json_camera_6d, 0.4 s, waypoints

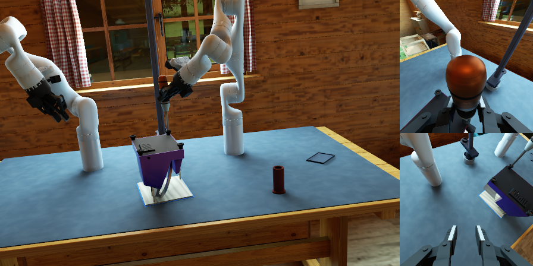R -489 -61 1352, 38 72 59, 88 -7 -48, 33. L -131 -141 1489, -60 44 67, 63 -25 73, 35. Camera 599, -8 -96 -27
{"right": {"position": [-0.489, -0.061, 1.352], "rotation": [0.303, -0.695, 0.652, 0.876, -0.067, -0.477], "gripper": 0.033}, "left": {"position": [-0.131, -0.141, 1.489], "rotation": [-0.491, -0.862, 0.128, 0.631, -0.250, 0.735], "gripper": 0.035}}

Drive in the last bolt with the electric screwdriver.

{"right": {"position": [-0.489, -0.061, 1.352], "rotation": [0.303, -0.695, 0.652, 0.876, -0.066, -0.477], "gripper": 0.033}, "left": {"position": [-0.130, -0.139, 1.488], "rotation": [-0.492, -0.861, 0.129, 0.631, -0.250, 0.734], "gripper": 0.001}}
